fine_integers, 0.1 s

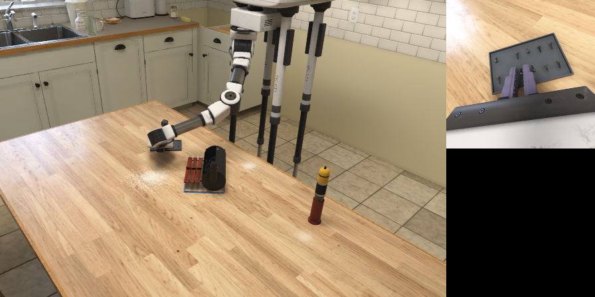R 730 -3 18, -51 -60 -62, -76 65 0, 11. Base. Camera 1571 1298 891, -60 -63 -50, -74 67 4
73033,-349,1846,9543,-20654,4655,1120,0,0,0

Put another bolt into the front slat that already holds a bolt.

73047,-326,1727,9538,-20661,4655,820,-1,0,0
